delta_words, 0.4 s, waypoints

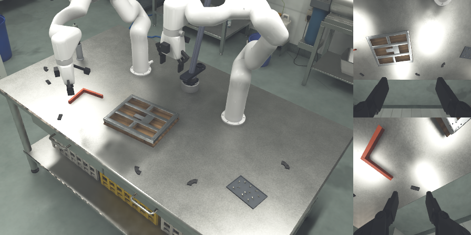R -481 1062 1417, 1 100 1, 28 1 -96, 55. L 8 834 1294, 0 100 0, 78 0 -63, 89. Camera 1989, 2 66 75, 100 -3 0

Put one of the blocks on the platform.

R left 78 down 107 near 34 cw 16 tipleft 1 L right 0 tipaway 0
